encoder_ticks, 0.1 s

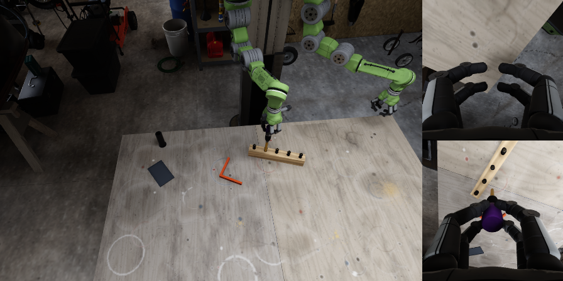R joints -11 26 71 11 54 -139 45, 608 -93 303, -1 0 -100, 94 34 -1, 7, tips 19 -12 145, 18 11 145, -18 11 146, -18 -13 146. L joints 50 11 59 25 39 -116 19, 410 588 138, -1 0 -100, -86 -51 1, 16, tips 18 16 131, 18 -16 131, -18 -16 131, -18 16 131. Torso joints 766. Base. Camera 1354 -345 1286, -59 -3 -81, 5 100 -7
1924,2340,2856,2178,2660,465,2555,7,19,-12,145,18,11,145,-18,11,146,-18,-13,146,2617,2173,2719,2327,2486,731,2267,16,18,16,131,18,-16,131,-18,-16,131,-18,16,131,766,0,0,2048

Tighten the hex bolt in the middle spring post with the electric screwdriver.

1874,2341,2869,2169,2673,452,2616,0,17,2,138,21,-12,133,-15,-11,135,-15,11,134,2616,2170,2731,2326,2493,720,2274,16,18,15,131,18,-16,131,-18,-16,131,-18,15,131,759,0,0,2048
